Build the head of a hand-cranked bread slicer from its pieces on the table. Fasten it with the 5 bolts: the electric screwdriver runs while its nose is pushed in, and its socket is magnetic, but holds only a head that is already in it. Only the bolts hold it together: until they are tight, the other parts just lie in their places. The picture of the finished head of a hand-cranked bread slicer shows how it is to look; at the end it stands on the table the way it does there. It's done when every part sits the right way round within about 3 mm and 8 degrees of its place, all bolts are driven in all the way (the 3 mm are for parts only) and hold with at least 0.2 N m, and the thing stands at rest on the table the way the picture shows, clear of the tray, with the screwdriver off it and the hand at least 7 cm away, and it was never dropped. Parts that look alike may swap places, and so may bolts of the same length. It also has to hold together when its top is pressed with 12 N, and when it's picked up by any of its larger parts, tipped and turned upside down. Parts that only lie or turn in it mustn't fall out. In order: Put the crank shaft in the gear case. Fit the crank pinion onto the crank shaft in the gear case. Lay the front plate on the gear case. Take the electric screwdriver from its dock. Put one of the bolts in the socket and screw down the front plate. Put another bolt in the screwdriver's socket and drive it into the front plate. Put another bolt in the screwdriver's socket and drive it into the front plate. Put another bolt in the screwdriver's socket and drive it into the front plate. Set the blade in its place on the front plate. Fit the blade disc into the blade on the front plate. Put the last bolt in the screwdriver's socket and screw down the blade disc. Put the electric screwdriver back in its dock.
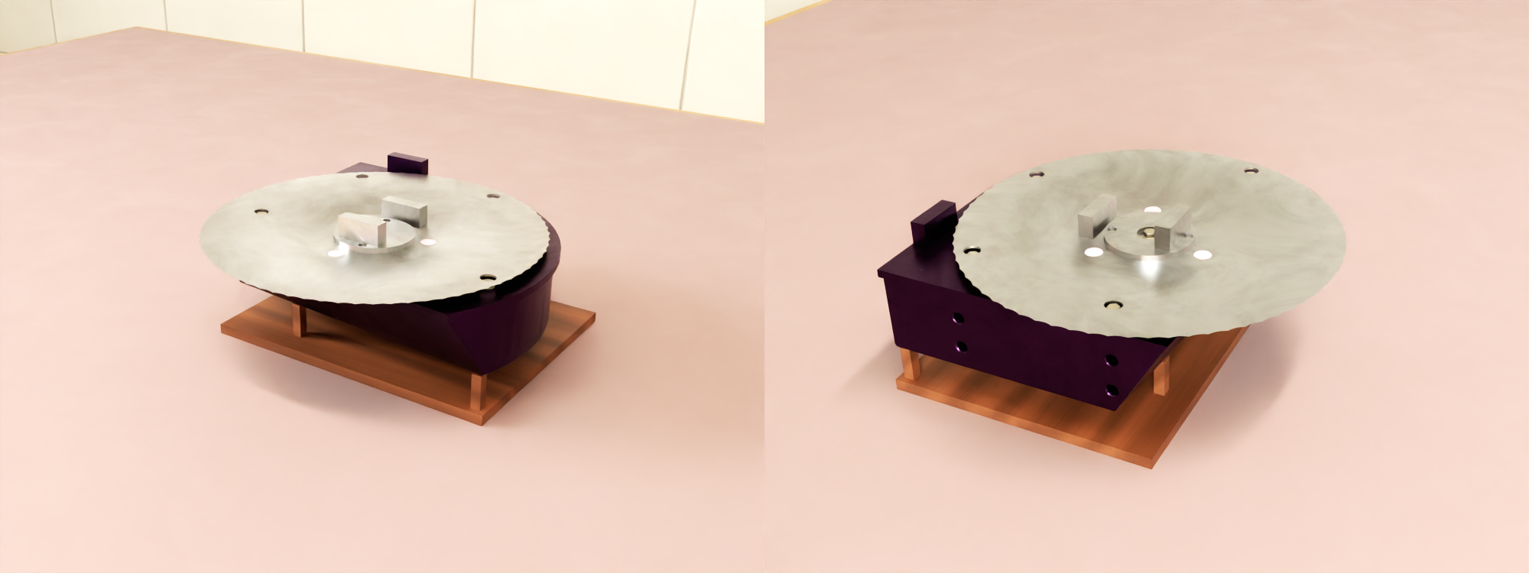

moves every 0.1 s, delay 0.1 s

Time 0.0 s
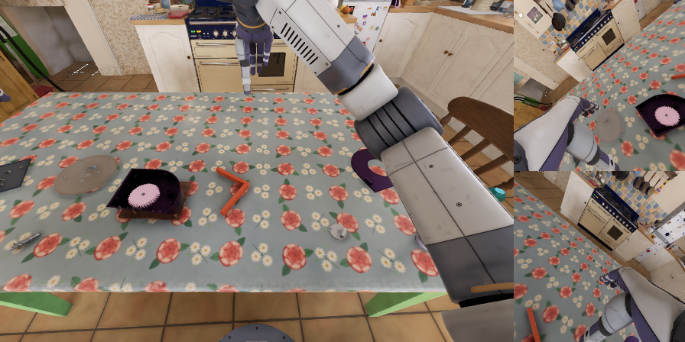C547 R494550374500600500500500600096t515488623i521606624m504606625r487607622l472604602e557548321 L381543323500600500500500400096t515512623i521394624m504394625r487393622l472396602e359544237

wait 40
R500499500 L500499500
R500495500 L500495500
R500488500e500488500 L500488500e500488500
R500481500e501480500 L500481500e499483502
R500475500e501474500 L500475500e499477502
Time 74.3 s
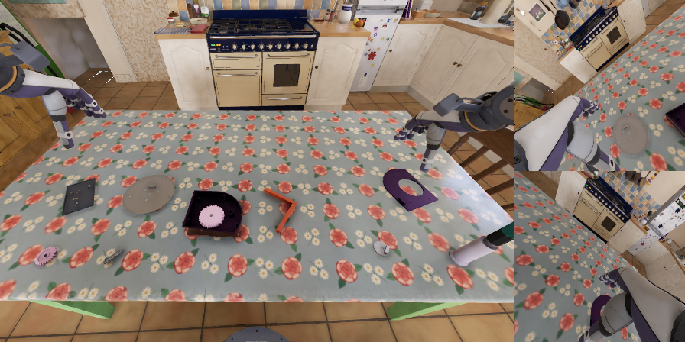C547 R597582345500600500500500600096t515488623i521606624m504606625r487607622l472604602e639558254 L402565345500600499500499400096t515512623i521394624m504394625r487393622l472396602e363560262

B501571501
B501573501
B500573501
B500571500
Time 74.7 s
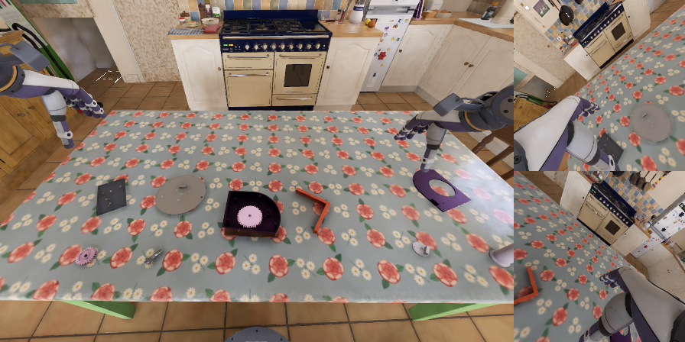C547 R597582345500600500500500600096t515488623i521606624m504606625r487607622l472604602e639558254 L402565345500600499500499400096t515512623i521394624m504394625r487393622l472396602e363560262

B500570500
B500568501
B501565501
B501562500
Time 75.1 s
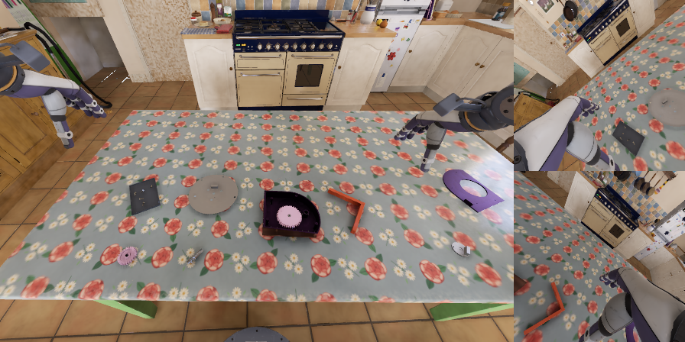C547 R597582345500600500500500600096t515488623i521606624m504606625r487607622l472604602e640558254 L402565345500600499500499400096t515512623i521394624m504394625r487393622l472396602e364560262

B500557500
B500551501
B500546501
B500540500
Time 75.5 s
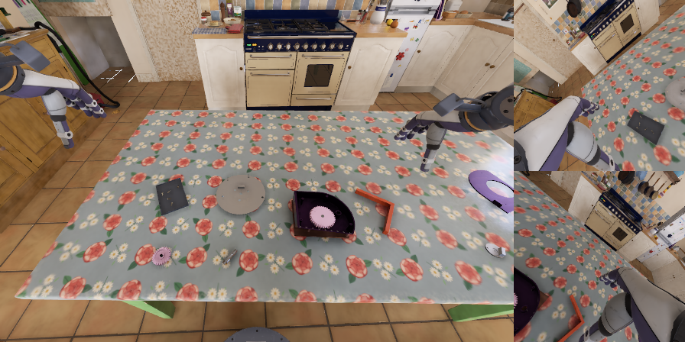C547 R597582345500600500500500600096t515488623i521606624m504606625r487607622l472604602e641558254 L402565345500600499500499400096t515512623i521394624m504394625r487393622l472396602e364560262

B501533500
B501526500
B500519500
B499511500
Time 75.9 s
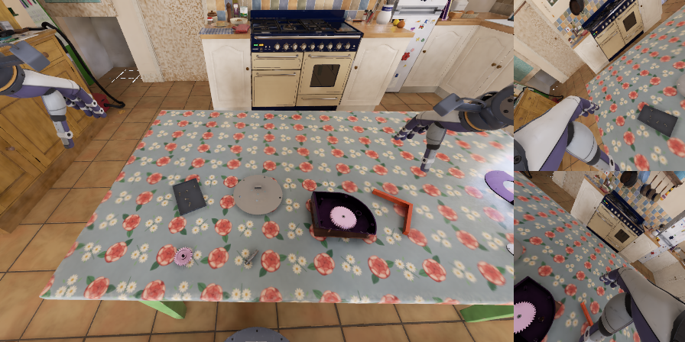C547 R597582345500600500500500600096t515488623i521606624m504606625r487607622l472604602e640558254 L402565345500600499500499400096t515512623i521394624m504394625r487393622l472396602e364560262

hold
hold
hold
hold
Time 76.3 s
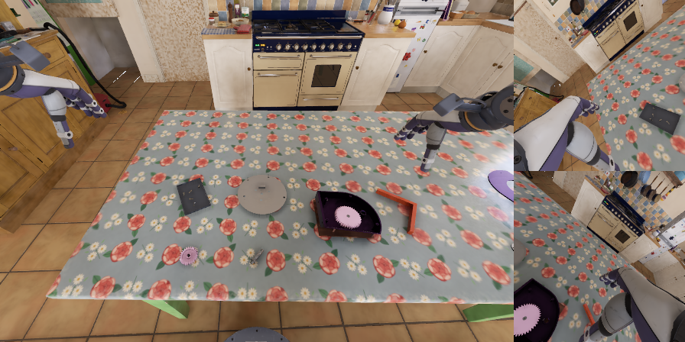C547 R597582346500600500500500600096t515488623i521606624m504606625r487607622l472604602e640558254 L402565345500600499500499400096t515512623i521394624m504394625r487393622l472396602e364560263

hold
hold
hold
hold
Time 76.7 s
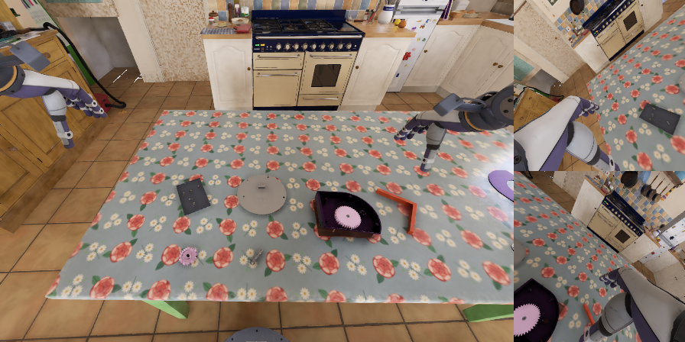C547 R597582345500600500500500600096t515488623i521606624m504606625r487607622l472604602e640558254 L402565345500600499500499400096t515512623i521394624m504394625r487393622l472396602e364560262

hold
hold
hold
hold
Lm500502500
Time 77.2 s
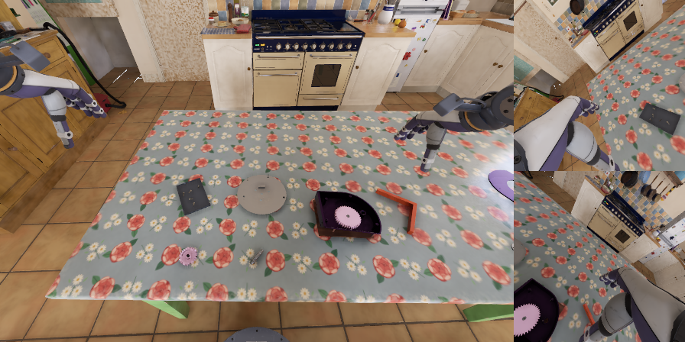C547 R597582345500600500500500600096t515488623i521606624m504606625r487607622l472604602e640558254 L402565345500600499500499400096t515512623i521394624m504394625r487393622l472396602e364560262

Li498500500m500519499r500511501l500502501
Li496500500m500544485r500542494l502524507
Li495500500m502556462r502564467l506554496
Lm502542456r503552448l507562468
Li498500500m502519468r502523454l504539454
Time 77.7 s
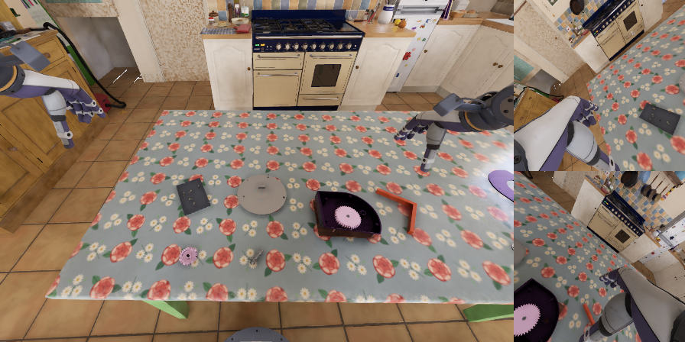C547 R597582345500600500500500600096t515488623i521606624m504606625r487607622l472604602e640558254 L402565345500600499500499400081t515512623i517394624m504438610r488436614l474422609e363560262

Lr501504475l502512462
Lm500501494
Lm500500495r500500498
Lr500500498l500500498
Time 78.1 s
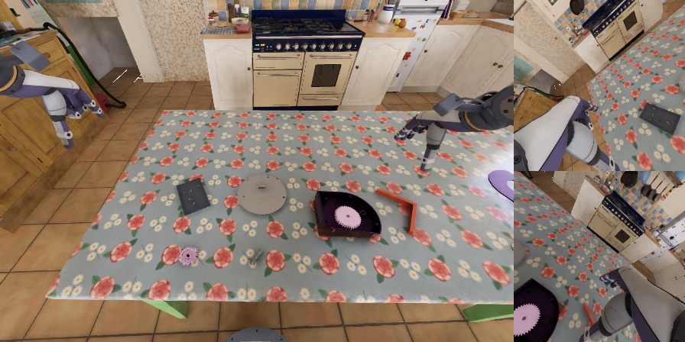C547 R597582345500600500500500600096t515488623i521606624m504606625r487607622l472604602e640558254 L402565345500600499500499400072t515512623i516395624m506457578r490460568l479461562e363560262

hold
Lr500500499
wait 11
L503502499500502500500
L512509497500508500500
